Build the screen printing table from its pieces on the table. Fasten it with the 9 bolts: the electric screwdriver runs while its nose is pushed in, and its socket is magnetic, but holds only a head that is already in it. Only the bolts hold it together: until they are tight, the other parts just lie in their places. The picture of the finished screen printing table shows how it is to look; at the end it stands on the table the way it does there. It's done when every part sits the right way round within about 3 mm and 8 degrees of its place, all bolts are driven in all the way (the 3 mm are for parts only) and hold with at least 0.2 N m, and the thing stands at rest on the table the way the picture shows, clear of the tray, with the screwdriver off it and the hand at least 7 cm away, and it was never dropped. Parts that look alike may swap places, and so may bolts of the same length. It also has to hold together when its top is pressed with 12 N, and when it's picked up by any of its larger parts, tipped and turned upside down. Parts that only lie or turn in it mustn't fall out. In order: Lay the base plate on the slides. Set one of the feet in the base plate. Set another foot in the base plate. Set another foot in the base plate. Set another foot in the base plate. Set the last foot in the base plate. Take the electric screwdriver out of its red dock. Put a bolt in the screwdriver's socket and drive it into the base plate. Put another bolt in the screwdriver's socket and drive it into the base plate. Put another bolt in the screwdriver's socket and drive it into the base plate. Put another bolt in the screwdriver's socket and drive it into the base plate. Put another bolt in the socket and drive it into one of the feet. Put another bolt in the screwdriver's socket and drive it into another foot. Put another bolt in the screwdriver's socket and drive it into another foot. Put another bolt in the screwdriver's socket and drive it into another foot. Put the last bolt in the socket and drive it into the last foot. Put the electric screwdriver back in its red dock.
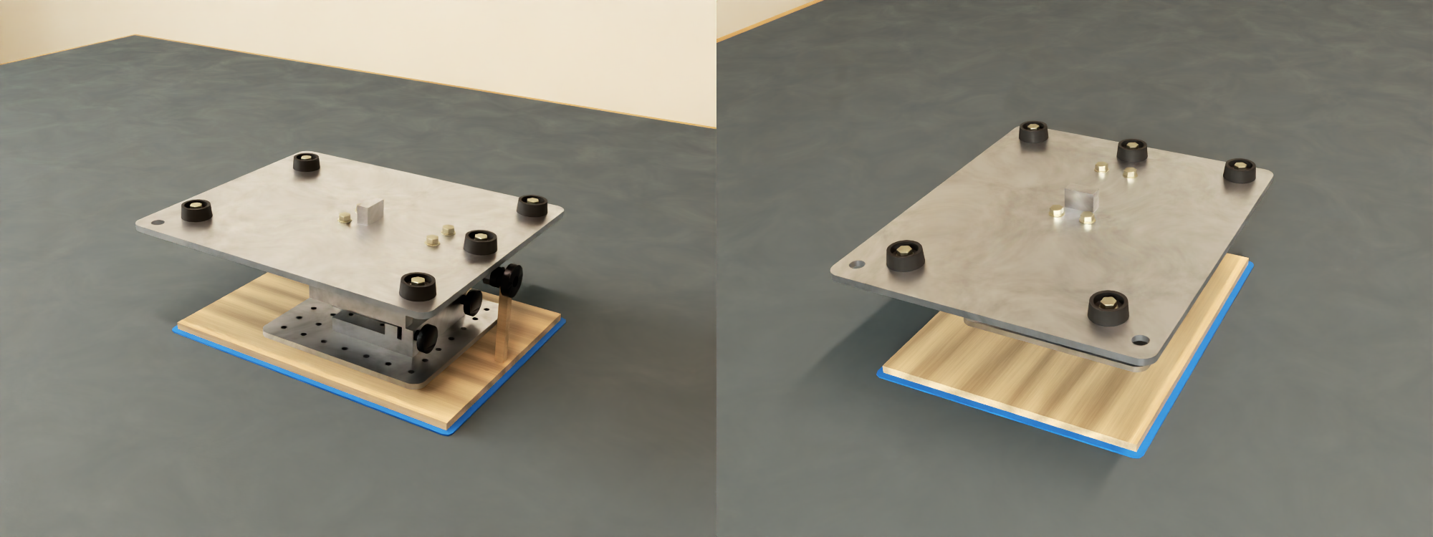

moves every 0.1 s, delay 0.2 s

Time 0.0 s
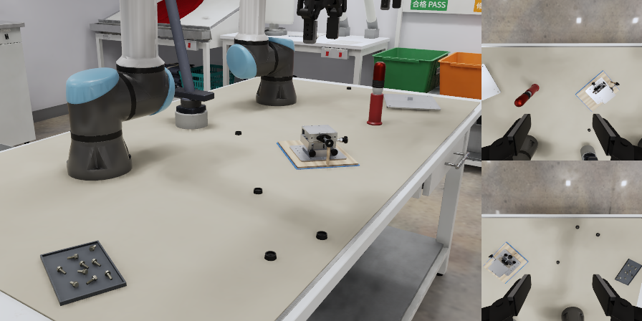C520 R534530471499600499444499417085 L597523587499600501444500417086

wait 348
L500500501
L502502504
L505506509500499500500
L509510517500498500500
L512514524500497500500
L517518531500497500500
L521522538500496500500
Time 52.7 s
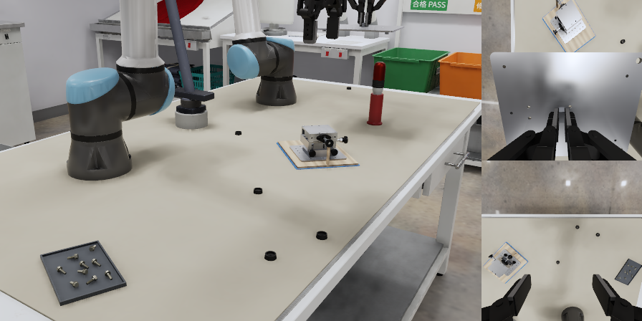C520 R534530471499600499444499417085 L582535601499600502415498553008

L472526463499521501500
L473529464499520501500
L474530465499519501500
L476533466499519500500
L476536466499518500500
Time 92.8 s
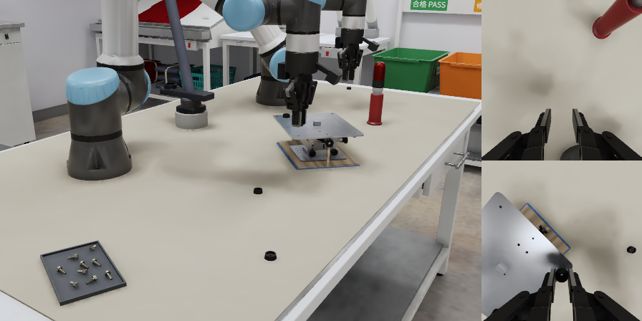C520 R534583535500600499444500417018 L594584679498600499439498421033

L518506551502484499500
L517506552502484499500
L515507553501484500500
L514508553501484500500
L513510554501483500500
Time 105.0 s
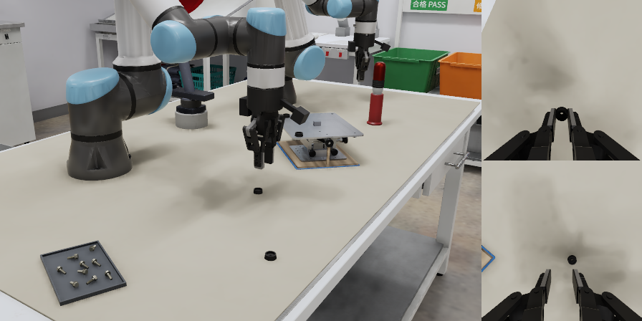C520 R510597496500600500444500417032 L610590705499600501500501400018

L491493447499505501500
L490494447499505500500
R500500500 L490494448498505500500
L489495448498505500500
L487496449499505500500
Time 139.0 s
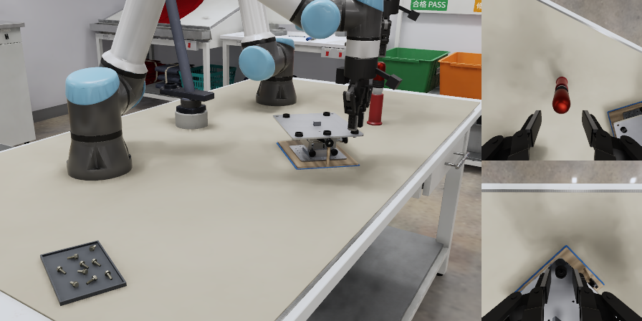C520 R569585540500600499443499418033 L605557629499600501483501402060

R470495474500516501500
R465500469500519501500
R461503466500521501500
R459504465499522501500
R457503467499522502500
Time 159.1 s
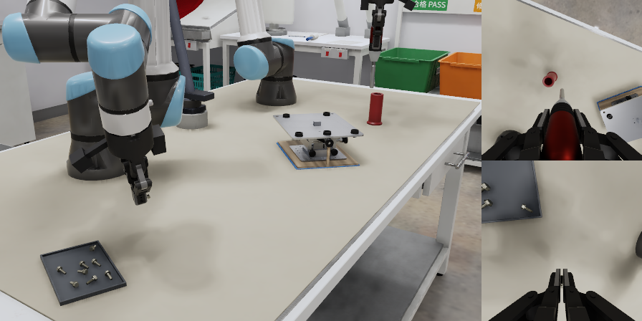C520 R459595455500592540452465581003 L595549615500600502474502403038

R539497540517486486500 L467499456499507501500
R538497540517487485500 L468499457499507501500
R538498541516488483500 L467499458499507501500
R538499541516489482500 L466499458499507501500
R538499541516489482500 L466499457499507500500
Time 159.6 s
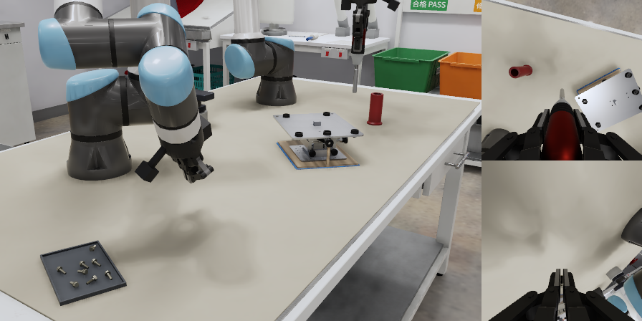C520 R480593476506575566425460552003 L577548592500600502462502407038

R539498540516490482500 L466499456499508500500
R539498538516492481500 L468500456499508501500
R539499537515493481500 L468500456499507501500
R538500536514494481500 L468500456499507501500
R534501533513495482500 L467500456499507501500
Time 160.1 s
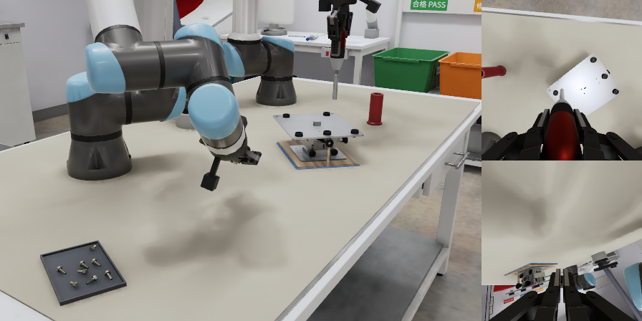C520 R500592497512551585406477527003 L559548569500600502450502414038

R527501527511497485500 L466501456499507501500
R519501519508499490500 L466501457499507500500
R512501512505500493500 L467501458499507500500
R506501506503500496500 L468502457499507501500
L469503457500507501500
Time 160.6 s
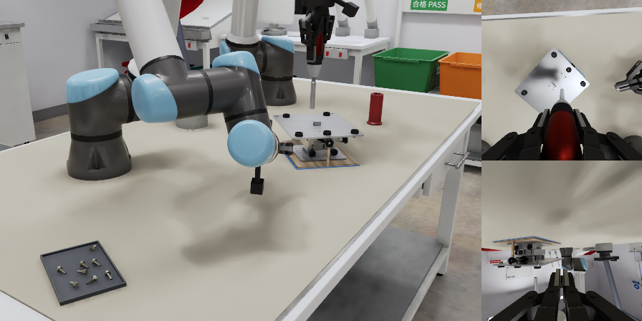C520 R515592512515531594401497516003 L540548546500600502439502421038

L468503457500507500500
L468502458499507500500
L472502464499506501500
L478502470499505501500
L485501479
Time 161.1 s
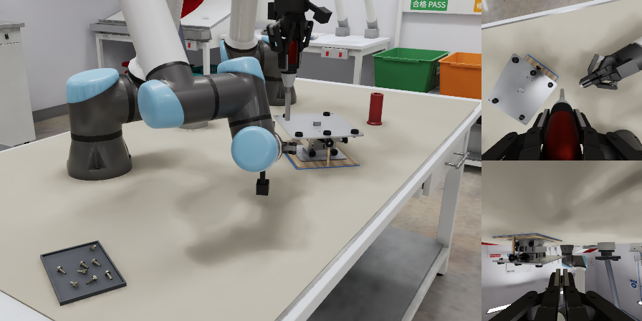C520 R516592513515529595401499516003 L523550523501600502429502429038

L491501487499502500500
L496500494
hold
hold
hold
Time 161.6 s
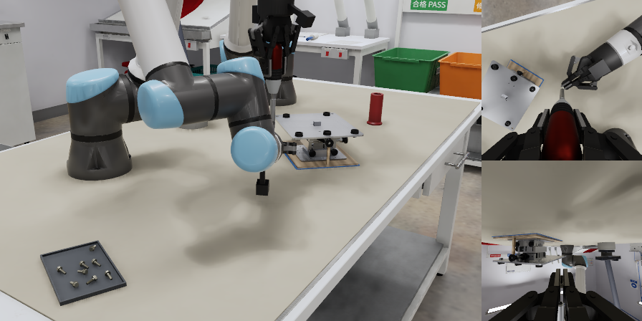C520 R516592513516529595401499516003 L517551515500600501426501433038

hold
L500499500
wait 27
L500500500
L500502500
L500504500
L500505500
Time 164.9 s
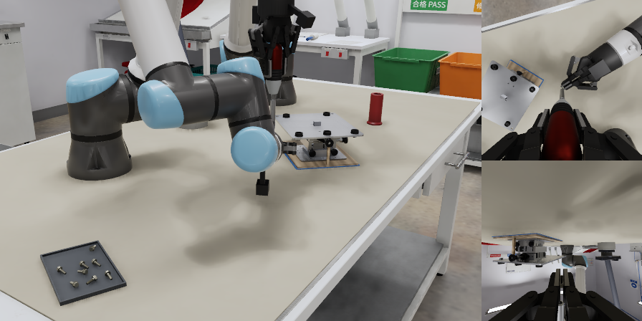C520 R516592513516529595401499516003 L517551515500600501426501433038

L499507500
L498507500
L498506500
R500499500 L499505500
hold
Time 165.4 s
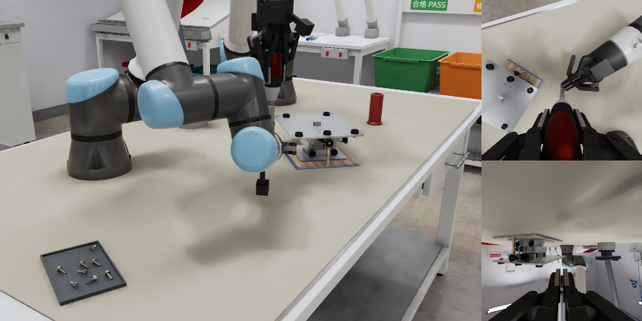C520 R516592513516529595401499516003 L517555515500600501426501433038

L500501500
L500500500
hold
R500500500
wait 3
L500499500500498500500
L500500500500496500500
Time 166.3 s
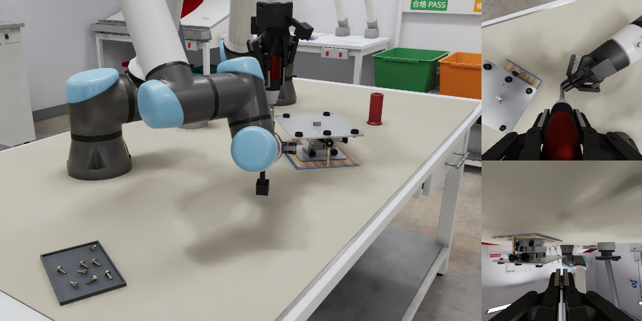C520 R516592513516529594401499516003 L517556515500600501426501433038

L500500500500493500500
L500500501500490500500
L500500501500486500500
L500500500500483500500
L500499500500481500500
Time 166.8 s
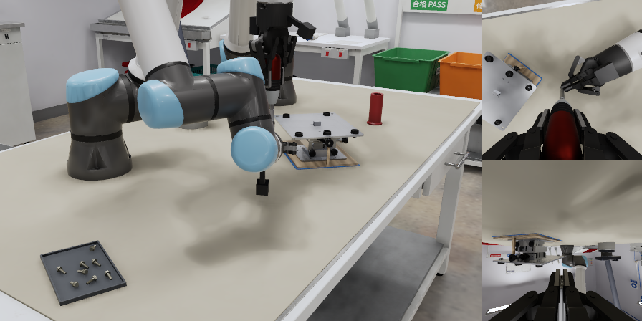C520 R516592513516529594401499516003 L517556516500600501438501422038

L499500500500480500500
L499500500500480500500
L500500500500480500500
L500500500500480500500
L500499500500479500500
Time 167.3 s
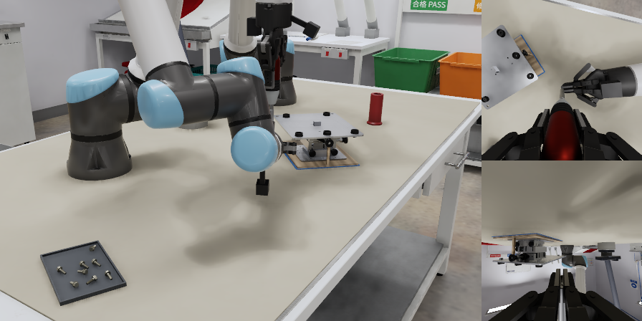C520 R516592513515529594401499516003 L516556516500600501470501404038

L500499500500479500500
L500499500499480500500
L500500500499480500500
L500500500500480500500
L500500500500480500500
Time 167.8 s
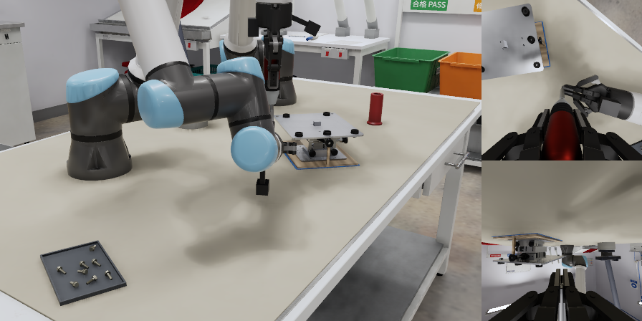C520 R516592513516529594401499516003 L516556516500600501509501400038

L500500500500481500500
L500500500500483500500
L500500500500486500500
L500499500500489500500
L500499500500493500500
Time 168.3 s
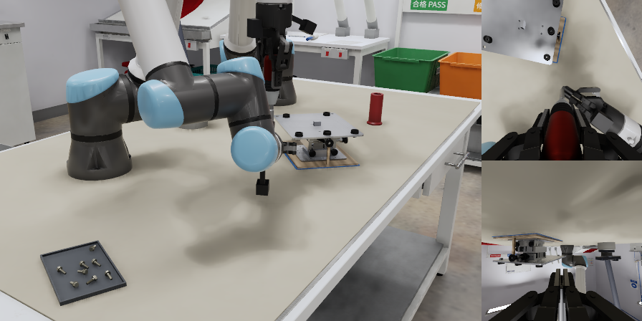C520 R516592513515529594401499516003 L516557516500600501541501409038

L500500500500496500500
hold
hold
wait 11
L500500500500501500500
L500499500500503500500
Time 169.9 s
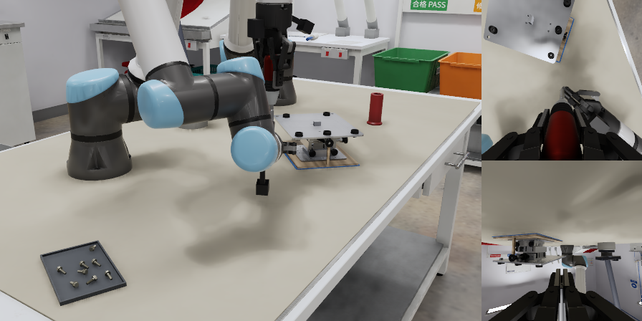C520 R516592513516529594401499516003 L516556516500600501548501412038

L500499500500505500500
L500500500500509500500
L500500500500512500500
L500500500500516500500
L500499500500518500500
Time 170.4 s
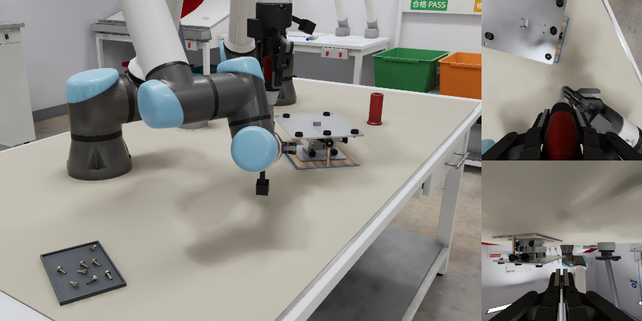C520 R516592513516529594401499516003 L516557516500600501536501407038

L500499500500520500500
L500500499500520500500
L500500499500520500500
L500499500500520500500
L500498500500520500500
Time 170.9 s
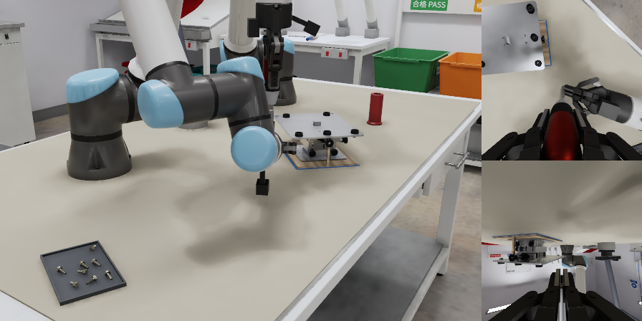C520 R516592513516529595401499516003 L516557515500600502500502400038

L501498500500520500500
L501499500500521500500
L500500500500520500500
L500501500500520500500
L500501500500520500500
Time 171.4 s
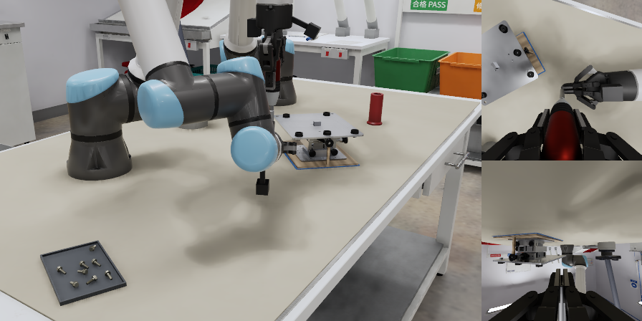C520 R516592513516529595401499516003 L517557515500600501463501407038

L500501500500520500500
L500501500500518500500
L500501500500516500500
L500500500500513500500
L500500500500508500500
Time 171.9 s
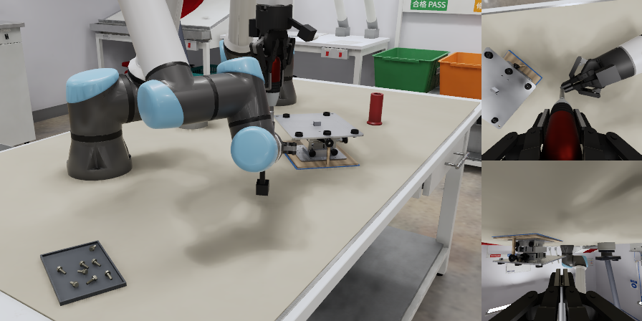C520 R516592513516529594401499516003 L517557515500600501433501426038

L500500500500505500500
hold
hold
hold
hold
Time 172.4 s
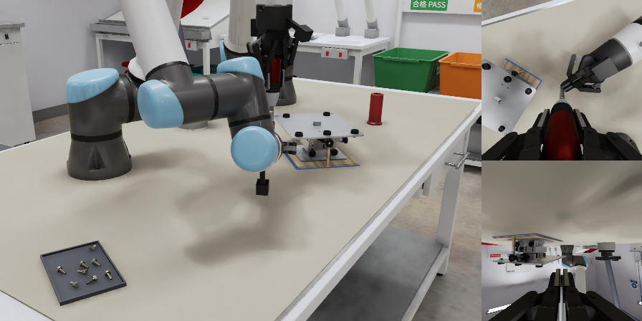C520 R516592513515529594401499516003 L517557515500600501426501432038

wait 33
R500500500500500500508
hold
hold
hold
R500500499 L500497499
R500499496 L501496499
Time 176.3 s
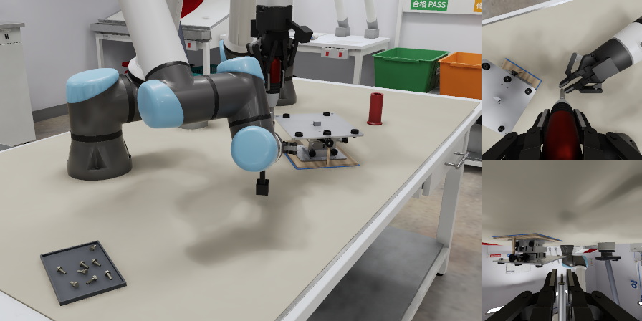C520 R516592513515529594401499516014 L517558515500600501426501432038

R498498491500500501500 L501494501
R494497485499501504500 L502490502
R488497478497503509500 L505487506
R482497471494504514500 L510486513
R476498464492506518500 L515487520
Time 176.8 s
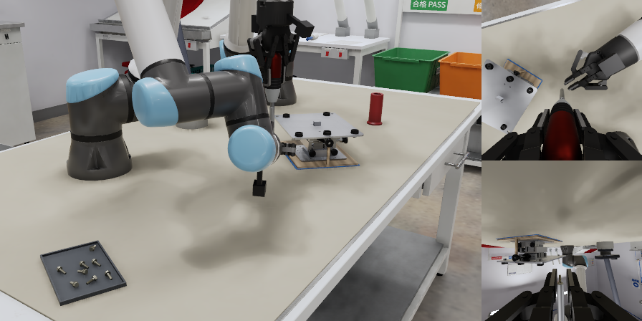C520 R513591506516532594402493519014 L518554517500600501426501432038

R471499459491508523500 L520489528
R468500457489511526500 L525493534501500500500
R467500456488512527500 L528495538
R467501456488513526503 L530498540
R466501457488515525503 L530500541501500500500
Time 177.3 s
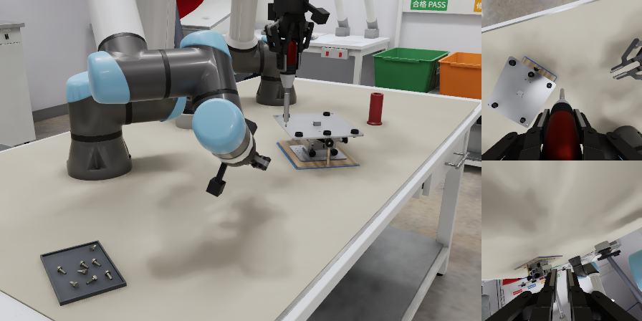C520 R498591485513553584417460539014 L529550532500600501426500432038

R466501459487516524495 L530501539
R466502459487517524500 L529502538
R467503458487518523500 L527504535
R466503457486519522500 L523505530
R467503457486520520500 L517504522
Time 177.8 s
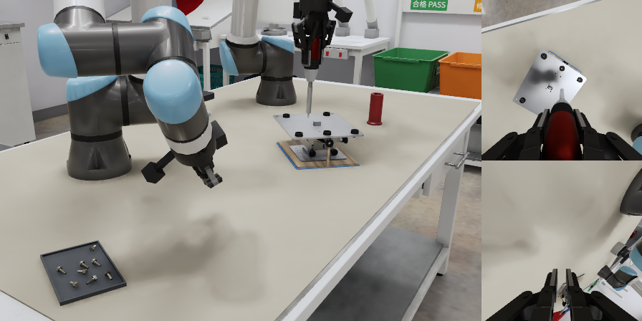C520 R479592462509575566458443571013 L545551553499600501426500432038

R467503457486521519500 L512502515
R467503458486522517500 L507501508
R466504456485523516500 L503500504501500500500
R465506456485523515500
R466507456484524514500
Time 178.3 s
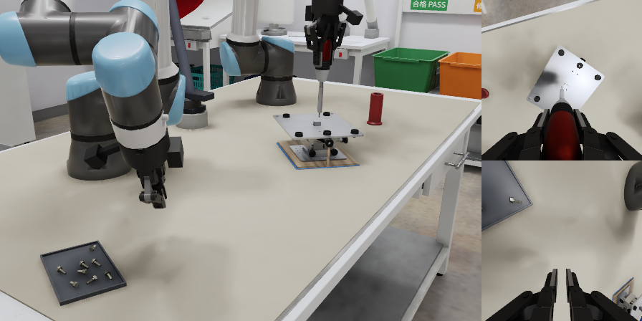C520 R461593439503590543508457590013 L551553560499600502426501432038

R466506457484525512500
R467506458484525510500
R469506460485523509500
R473506466486520507500
R480505473489516505500
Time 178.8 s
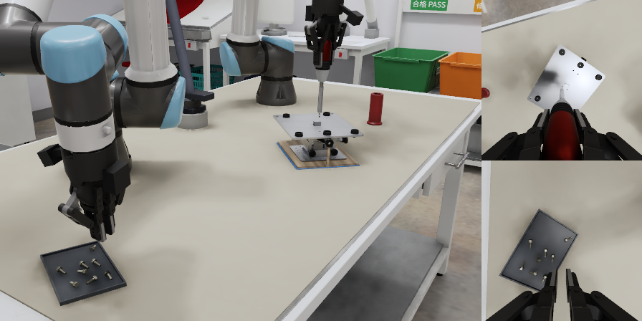C520 R443596417497599517555487583013 L551553560499600502426501432038

R487503481492511503500
R493502488495506502500
R498501495497502501500
hold
hold
